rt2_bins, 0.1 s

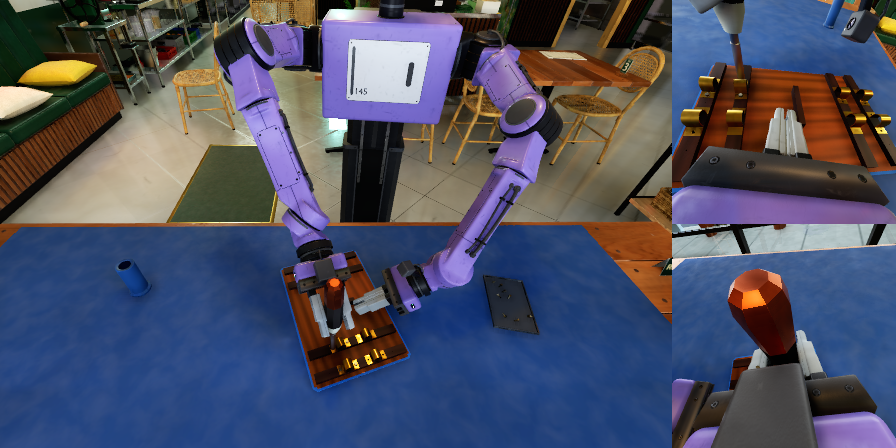R 705 -71 129, 79 37 -49, 42 -91 0, 35. L 596 -24 31, 23 -85 -47, -97 -26 0, 4. Base. Camera 989 -58 634, -74 -5 -68, -9 100 2

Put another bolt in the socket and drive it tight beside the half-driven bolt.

0 127 128 128 128 128 128 184 128 128 128 128 128 128 237 128 128 128
